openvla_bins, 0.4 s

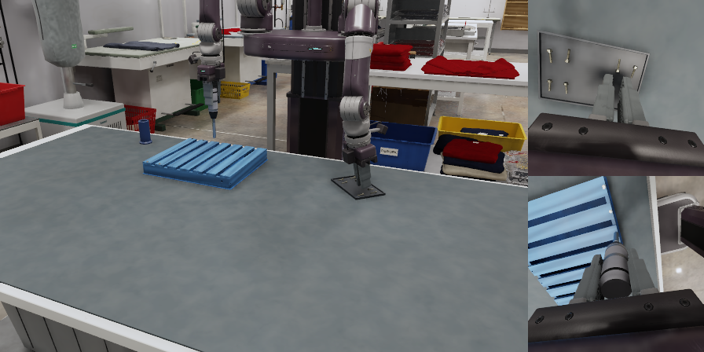R -176 -259 1530, 0 92 39, 47 -34 81, 33. L 283 17 1268, 21 87 45, 35 36 -86, 12. Base. Camera 532, 0 -92 -38

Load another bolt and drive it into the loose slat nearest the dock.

128 129 126 128 128 128 0 128 128 128 128 128 128 32 128 128 128
